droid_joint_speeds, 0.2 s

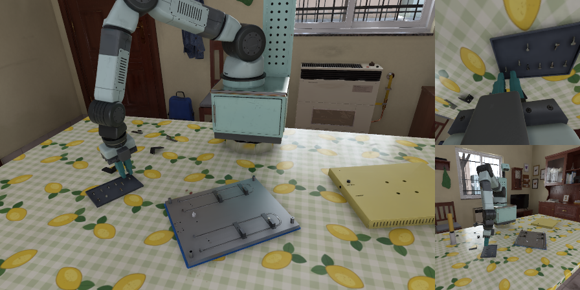R joints 50 60 14 100 -42 34 -62, 335 -353 789, -18 -6 -98, 83 -55 -12, 14. Camera 1001 154 1282, -85 -25 -46, -26 96 -4

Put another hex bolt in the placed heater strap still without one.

[-0.01, 0.06, -0.02, -0.03, -0.04, 0.01, -0.05, 0.86]
